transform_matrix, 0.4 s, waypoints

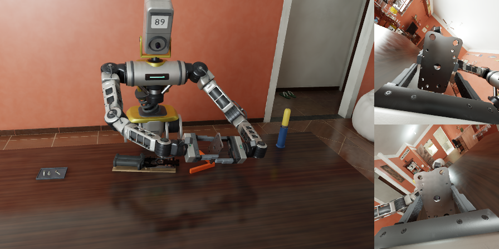R 539 172 180, -7 99 -12, 87 0 -49, 75. L 527 190 161, 7 -99 12, -87 -1 48, 92. Base. Camera 1597 -203 823, -87 22 -44, 22 98 5
right matrix: 0.480 0.874 -0.070 0.539 0.140 0.002 0.990 0.172 0.866 -0.485 -0.121 0.180; gripper: 0.075
left matrix: 0.479 -0.875 0.073 0.527 0.138 -0.007 -0.990 0.190 0.867 0.485 0.118 0.161; gripper: 0.092
base: 0.000 0.000 0.000

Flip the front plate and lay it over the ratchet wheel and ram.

right matrix: 0.391 0.918 -0.062 0.530 0.483 -0.148 0.863 0.104 0.783 -0.367 -0.502 0.169; gripper: 0.065
left matrix: 0.480 -0.874 0.073 0.522 0.138 -0.007 -0.990 0.258 0.866 0.486 0.118 0.152
